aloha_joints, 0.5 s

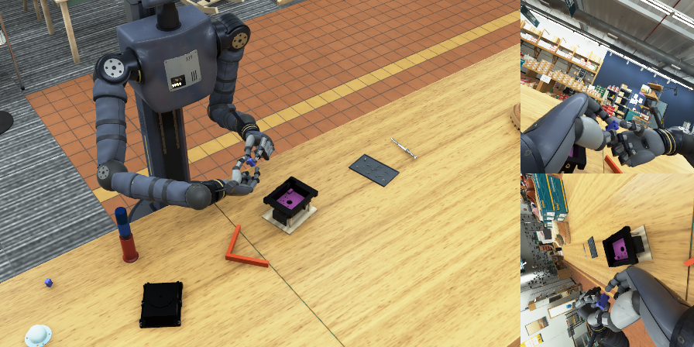R joints 50 27 -45 76 119 -76 67, 524 -8 204, -56 80 21, 41 49 -76, 24, tips 15 19 124, 15 74 125, 6 44 74, -10 40 66, -22 39 59. L joints -8 -8 -19 124 5 -20 44, 513 8 210, 64 -75 -17, -71 -49 -50, 4, tips 16 -33 124, 16 -58 126, 7 -45 64, -10 -43 57, -22 -42 52. Torso joints 630. Base. Camera 1673 -763 1415, -61 42 -67, 57 82 -1
[-0.134, -0.142, -0.325, 2.171, 0.093, -0.357, 0.773, 0.04, 0.016, -0.033, 0.124, 0.016, -0.058, 0.126, 0.007, -0.045, 0.064, -0.010, -0.043, 0.057, -0.022, -0.042, 0.052, 0.870, 0.476, -0.783, 1.335, 2.074, -1.326, 1.166, 0.25, 0.015, 0.019, 0.124, 0.015, 0.074, 0.125, 0.006, 0.044, 0.074, -0.010, 0.040, 0.066, -0.022, 0.039, 0.059, 0.630, 0.000, 0.000, 0.000]

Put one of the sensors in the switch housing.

[-0.134, -0.142, -0.325, 2.172, 0.093, -0.357, 0.773, 0.00, 0.016, -0.040, 0.122, 0.017, -0.050, 0.123, 0.007, -0.045, 0.064, -0.010, -0.043, 0.057, -0.021, -0.041, 0.052, 0.871, 0.476, -0.782, 1.335, 2.074, -1.326, 1.165, 0.14, 0.015, 0.027, 0.124, 0.015, 0.067, 0.125, 0.006, 0.044, 0.074, -0.010, 0.040, 0.066, -0.021, 0.039, 0.059, 0.630, 0.000, 0.000, 0.000]
